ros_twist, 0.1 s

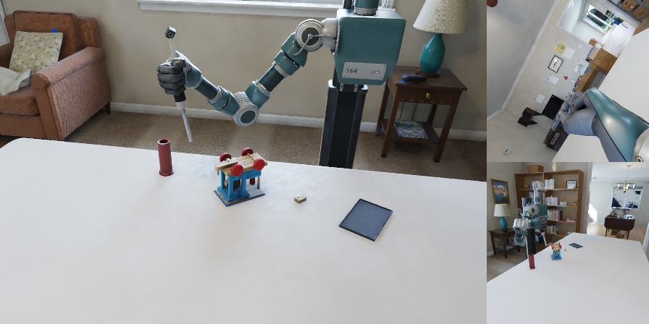R 489 -467 360, 57 80 18, 82 -58 -1, 0, tips 37 65 101, 20 41 66, 6 39 66, -10 36 66, -23 34 66. Base. Camera 1397 -190 662, -85 -13 -51, -15 99 1

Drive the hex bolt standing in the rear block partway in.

twist: {linear: {x: 0.083, y: 0.176, z: 0.034}, angular: {x: 0.32, y: -0.19, z: 0.52}}
gripper: {position: 0.000}
thumb: {thumb_x: 0.000, thumb_y: 0.000, thumb_z: 0.000}
index: {index_x: 0.000, index_y: 0.000, index_z: 0.000}
middle: {middle_x: 0.000, middle_y: 0.000, middle_z: 0.000}
ring: {ring_x: 0.000, ring_y: 0.000, ring_z: 0.000}
little: {little_x: 0.000, little_y: 0.000, little_z: 0.000}
cmd_vel: {linear: {x: 0.000, y: 0.000}, angular: {z: 0.00}}
